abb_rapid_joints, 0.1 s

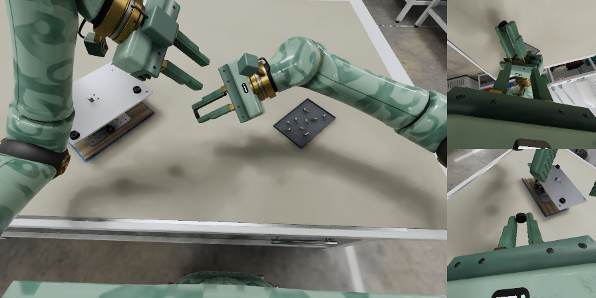R joints 78 30 -72 99 -85 58 -101, 488 56 113, -16 87 -47, 76 41 51, 19. L joints 65 18 -25 119 123 -134 -173, 495 54 209, 16 -63 -76, 90 -22 37, 36. Torso joints 194. Base. Camera 201 1 450, 51 1 -86, 3 -100 0
T_ROB_R: MoveAbsJ [77.9,29.6,-72.0,99.0,-84.8,57.7,-101.0], vmax, fine, tool0;
T_ROB_R: g_MoveTo 18.7;
T_ROB_L: MoveAbsJ [65.0,18.3,-24.9,118.8,122.7,-134.1,-172.7], vmax, fine, tool0;
T_ROB_L: g_MoveTo 35.7;
Set_torso [194.2];
Set_base [0.0,0.0,0.0];

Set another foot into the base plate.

T_ROB_R: MoveAbsJ [73.5,30.5,-67.3,96.6,-75.3,59.8,-96.4], vmax, fine, tool0;
T_ROB_R: g_MoveTo 13.7;
T_ROB_L: MoveAbsJ [60.0,9.7,-19.0,119.7,122.8,-144.5,-172.6], vmax, fine, tool0;
Set_base [0.0,-0.1,0.0];
